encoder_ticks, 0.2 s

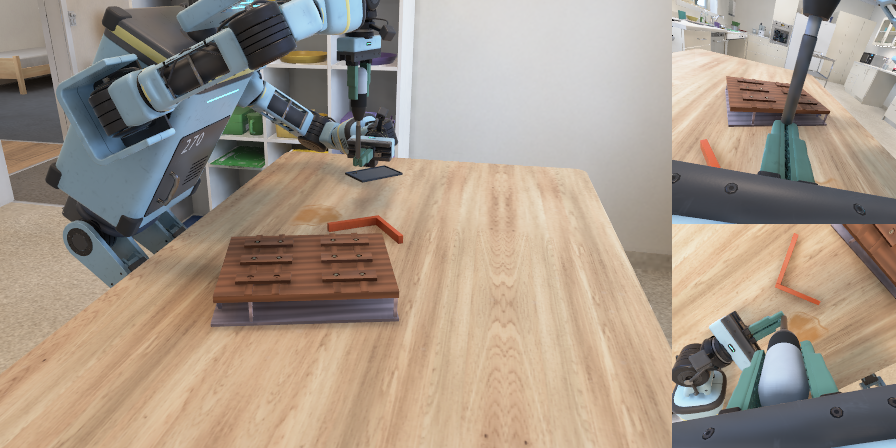R joints 146 4 -87 74 -68 101 -87, 494 32 1070, 0 0 -100, -34 -94 0, 36. L joints 72 37 -45 99 -51 55 -71, 494 41 907, -9 -99 -7, -100 9 0, 2. Torso joints 338. Base. Camera 779 -1251 1286, -24 89 -38, 97 25 -1
3710,2093,1059,2891,1279,3196,1055,36,2868,2470,1533,3177,1466,2674,1242,2,338,0,0,2048

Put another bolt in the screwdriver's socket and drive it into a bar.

3712,2092,1060,2888,1280,3198,1053,1,2870,2470,1532,3178,1466,2673,1243,17,338,0,0,2048
